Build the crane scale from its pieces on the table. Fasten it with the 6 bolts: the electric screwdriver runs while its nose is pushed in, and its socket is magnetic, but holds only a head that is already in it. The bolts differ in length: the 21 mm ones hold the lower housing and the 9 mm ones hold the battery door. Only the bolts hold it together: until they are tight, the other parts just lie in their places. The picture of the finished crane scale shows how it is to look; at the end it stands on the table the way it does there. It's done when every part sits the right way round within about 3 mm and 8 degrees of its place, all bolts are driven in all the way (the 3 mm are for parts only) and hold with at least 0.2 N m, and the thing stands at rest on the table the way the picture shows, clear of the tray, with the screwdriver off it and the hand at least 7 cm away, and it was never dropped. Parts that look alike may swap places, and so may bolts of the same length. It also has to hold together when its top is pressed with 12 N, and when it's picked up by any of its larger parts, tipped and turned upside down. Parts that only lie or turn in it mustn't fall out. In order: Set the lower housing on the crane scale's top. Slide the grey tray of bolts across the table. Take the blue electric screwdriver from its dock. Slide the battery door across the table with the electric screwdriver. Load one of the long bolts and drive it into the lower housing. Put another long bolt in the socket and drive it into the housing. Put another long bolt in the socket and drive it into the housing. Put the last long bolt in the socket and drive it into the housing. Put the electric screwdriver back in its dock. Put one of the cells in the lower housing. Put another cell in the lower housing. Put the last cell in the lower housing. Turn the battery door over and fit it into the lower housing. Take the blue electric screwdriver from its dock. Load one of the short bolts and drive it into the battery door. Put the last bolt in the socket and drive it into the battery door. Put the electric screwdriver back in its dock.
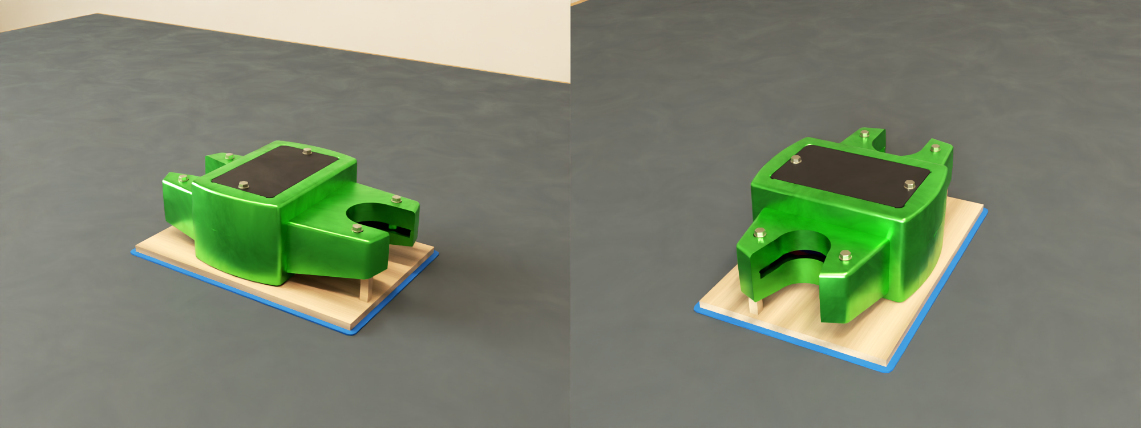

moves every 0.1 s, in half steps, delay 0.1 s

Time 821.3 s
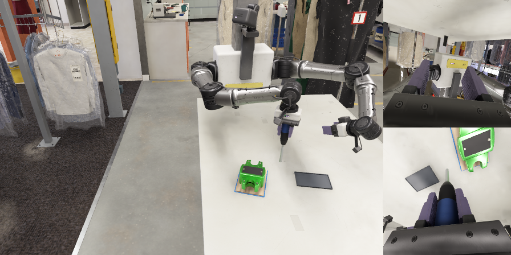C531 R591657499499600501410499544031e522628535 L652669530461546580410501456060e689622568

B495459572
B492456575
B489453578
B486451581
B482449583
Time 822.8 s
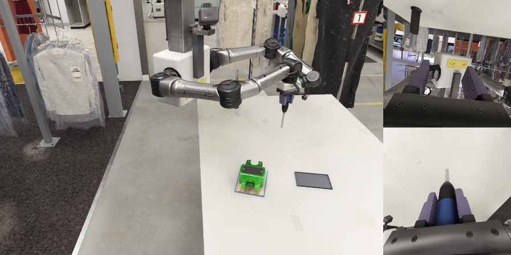C531 R611657573499600499410498456031e539628541 L624669640413546519480501402060e617622693

B455474581
B457478578
B459482575
B461486571
B463489567
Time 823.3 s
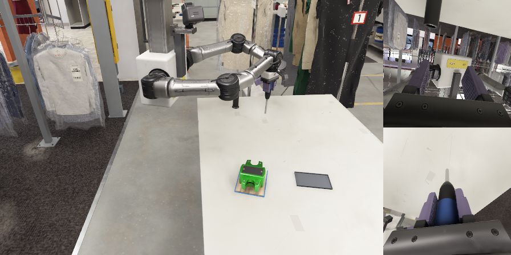C531 R599658614499600499427498432031e540628562 L592669681411546493509501400060e570622730

B466491563
B469493559
B473496554
B476498549
B480499543
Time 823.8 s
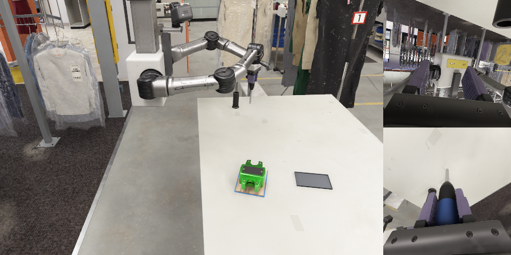C531 R584658646499600499444498417031e538628583 L561670711415546473531501405060e530622754

B483499538
B485500533
B488500527
B491500520
B494501514
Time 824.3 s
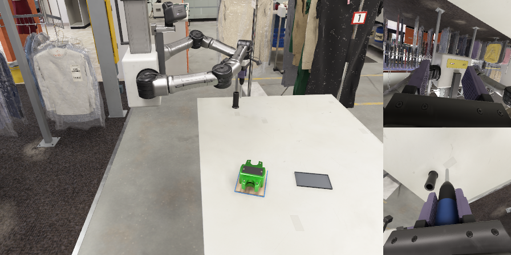C531 R573658666500600499455499411031e536628597 L542669727420546462543501410060e505622765

B497501508
hold
hold
hold
hold
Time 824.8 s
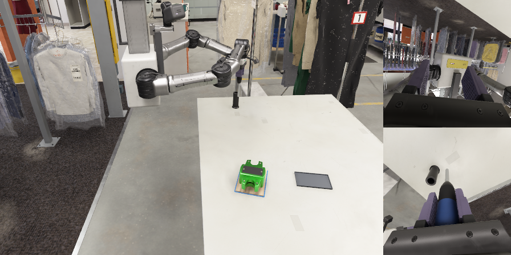C531 R571657670500600499458499409031e536628600 L539669730421546460546501411060e500622767

hold
hold
hold
hold
hold
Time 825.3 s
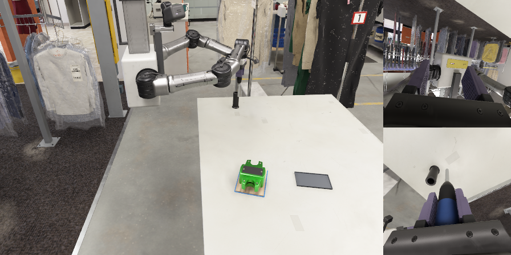C531 R571657670500600499458499409031e536629600 L539669730421546460546501411060e500622767

hold
hold
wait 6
R500496506500510500500 L494502502504502492500
R500488522500536500500 L480506506514506472500
R500480536500560500500 L468510512523510452500
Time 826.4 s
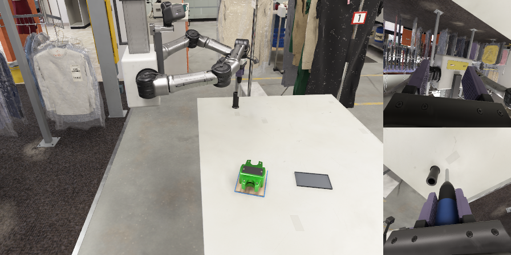C531 R571657671499600499453499412031e536628600 L538670730422550462545501411060e500621767

R498478542500568500500 L462510516525512444500
R498478540500570500500 L462510514525512442500e427464547
R500478540500570500500 L464510510523512442500
R498478540500570498500 L468508510521512444500e421504549
R498482542500570498500 L468508514521512444500
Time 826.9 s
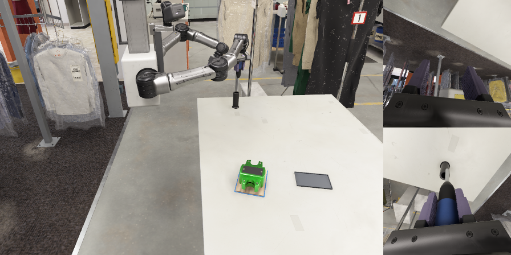C531 R571652682499600499410498457031e533625612 L529673733455588484535501406060e482612779

R500492536500560500500 L468506514521512442500
R500518524500540500500 L470504510519512442500
R500532512500520500500 L476502506512510454500
R500524504500508500500 L488500502506504476500
L498500502502502492500
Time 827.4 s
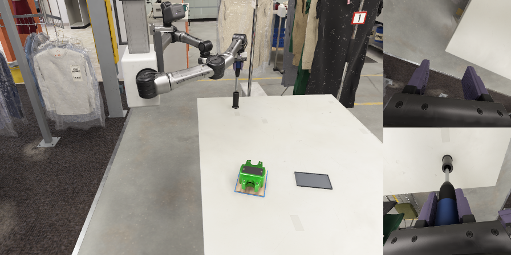C531 R570655689499600499400498494031e530625620 L521674736499600501526501403060e462617790

hold
hold
hold
hold
hold
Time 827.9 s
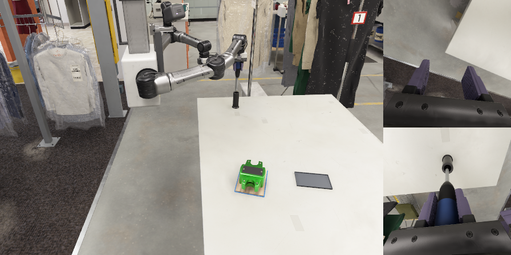C531 R570655689499600500400499494031e530626621 L521674736501600501525501403060e461618791

hold
hold
hold
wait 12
R500506500e500496498
R498526502 Le500496500
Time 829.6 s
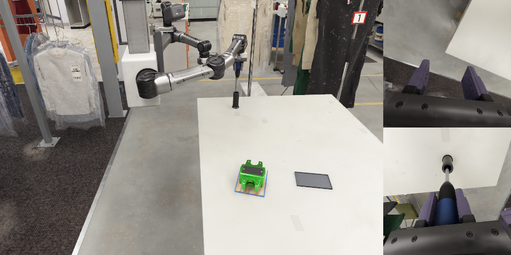C531 R570655689499600500400499494031e530626621 L521674736500600501525501403060e461618791

R496544502
R498556500
R500564500
R500560500
R500554502
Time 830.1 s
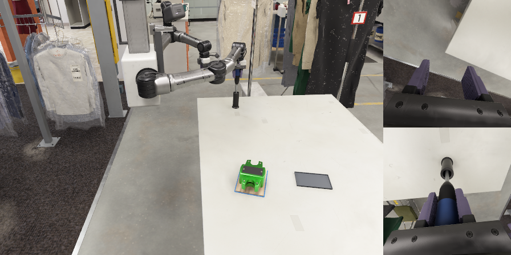C531 R570668689499600500400499494031e531631618 L521674736500600501525501403060e461618791

R500544500
R500534500
R500532500
R500526500
R500516500
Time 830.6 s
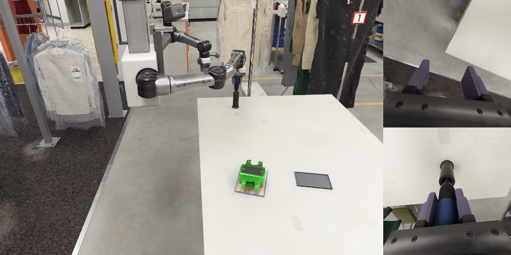C531 R570679689499600499400499494031e531638618 L521674736500600501525501403060e461618791

hold
hold
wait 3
R500500500
R500502500
R500504500
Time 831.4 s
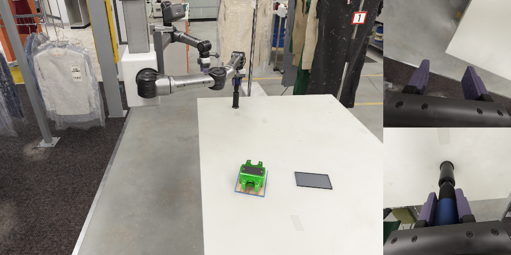C531 R570681689499600500400499494031e531640618 L521674736500600501525501403060e461618791

R500504500
hold
R502502500
R502504500
R500504500
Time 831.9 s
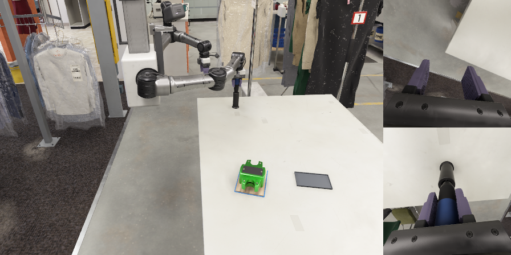C531 R570682689499600500400499494031e531641618 L521674736500600501525501403060e461618791

R500504500
R500504500
hold
R500502502
R500504500
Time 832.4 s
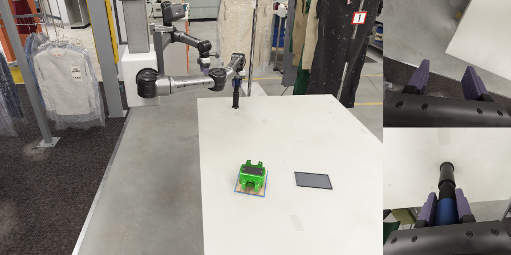C531 R570683689499600500400499494031e531641617 L521674736500600501525501403060e461618791

R500504500
R500504500
hold
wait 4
R498502500500500500525
R498504500
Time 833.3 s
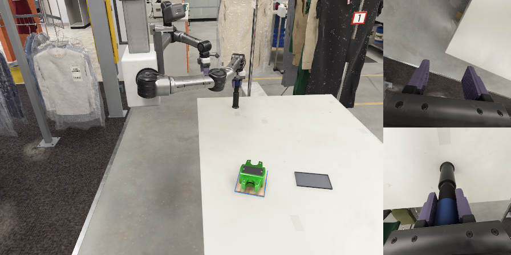C531 R570684689499600500400499494031e531642618 L521674736501600501525501403060e461618791

hold
hold
hold
hold
hold
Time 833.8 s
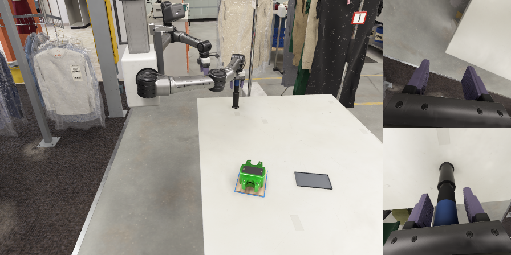C531 R570684689499600500400499494056e531642617 L521674736500600501525501403060e461618791

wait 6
R500498500
R500478500
R500452500
R500432502
R500422502
